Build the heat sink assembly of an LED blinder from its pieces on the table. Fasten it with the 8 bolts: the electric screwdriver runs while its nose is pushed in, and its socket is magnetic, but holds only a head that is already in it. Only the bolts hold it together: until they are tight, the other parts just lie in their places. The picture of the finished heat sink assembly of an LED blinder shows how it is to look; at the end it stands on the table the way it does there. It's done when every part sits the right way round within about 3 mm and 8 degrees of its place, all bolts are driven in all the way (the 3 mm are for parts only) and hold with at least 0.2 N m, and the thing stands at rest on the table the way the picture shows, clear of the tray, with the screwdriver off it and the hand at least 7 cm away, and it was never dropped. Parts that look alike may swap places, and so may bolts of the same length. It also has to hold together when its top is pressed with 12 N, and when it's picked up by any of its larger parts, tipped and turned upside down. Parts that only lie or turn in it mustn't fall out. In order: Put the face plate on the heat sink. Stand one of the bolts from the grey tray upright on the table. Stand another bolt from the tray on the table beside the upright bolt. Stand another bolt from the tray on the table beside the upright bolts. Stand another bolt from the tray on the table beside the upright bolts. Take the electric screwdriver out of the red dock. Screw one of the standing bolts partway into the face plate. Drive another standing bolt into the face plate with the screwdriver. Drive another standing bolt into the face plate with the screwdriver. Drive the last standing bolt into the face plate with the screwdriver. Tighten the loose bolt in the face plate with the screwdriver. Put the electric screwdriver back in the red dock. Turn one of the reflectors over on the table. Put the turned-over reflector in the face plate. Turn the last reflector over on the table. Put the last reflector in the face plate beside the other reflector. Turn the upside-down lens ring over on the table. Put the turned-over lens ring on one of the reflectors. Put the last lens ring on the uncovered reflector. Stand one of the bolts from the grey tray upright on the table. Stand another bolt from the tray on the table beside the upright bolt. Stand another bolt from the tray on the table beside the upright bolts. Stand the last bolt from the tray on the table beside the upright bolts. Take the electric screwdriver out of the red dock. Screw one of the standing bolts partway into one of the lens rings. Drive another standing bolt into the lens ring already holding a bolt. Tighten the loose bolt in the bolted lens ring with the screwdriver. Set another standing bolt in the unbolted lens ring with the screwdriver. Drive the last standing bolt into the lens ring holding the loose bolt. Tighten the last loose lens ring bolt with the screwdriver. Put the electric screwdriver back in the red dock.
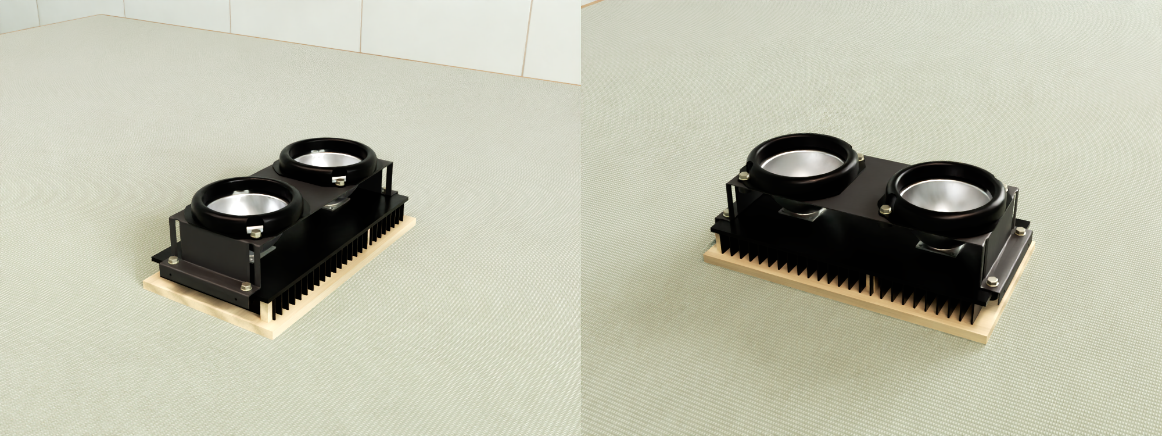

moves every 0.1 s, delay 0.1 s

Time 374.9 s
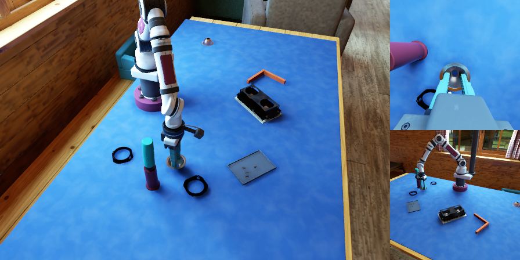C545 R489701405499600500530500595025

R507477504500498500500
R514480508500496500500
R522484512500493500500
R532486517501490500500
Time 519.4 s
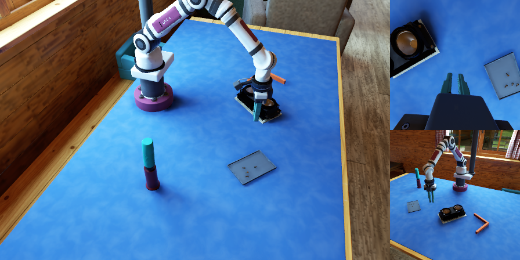C545 R561690444506600504506503400012

R496511448498472498500
R496512449498471498500
R496514450499472498500
R496515453499475498500
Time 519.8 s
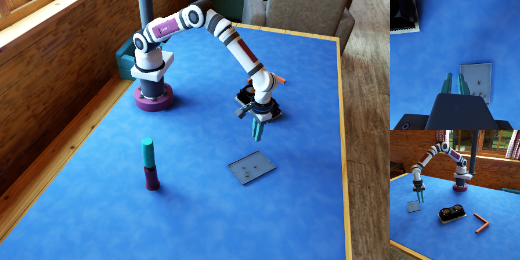C545 R559694422506600506546502411012

R496515459499478498500
R497514468498483498500
R498514477498488499500
R499515487499493499500
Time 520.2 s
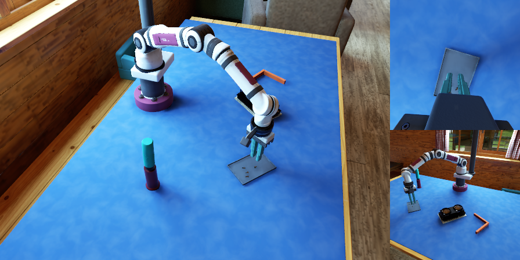C545 R557700407507599508570501428012

R500515494
R501511498
R501506499499500500500
hold
